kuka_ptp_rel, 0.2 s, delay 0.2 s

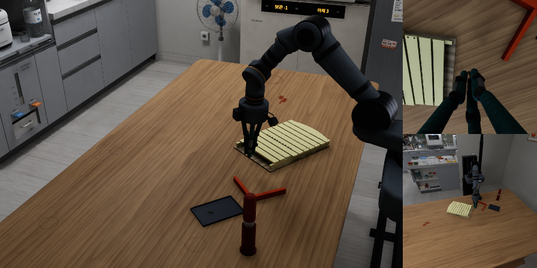R joints 17 -6 39 102 -10 41 -41, 598 -120 70, 5 0 -100, -31 95 -1, 10. Torso joints 710. Base. Camera 192 1249 945, 34 -80 -49, -92 -39 -2

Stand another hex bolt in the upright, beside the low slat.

PTP_REL {A1 1.64, A2 2.09, A3 2.56, A4 -4.92, A5 -0.85, A6 4.12, A7 2.22}
GRIP(8.4)
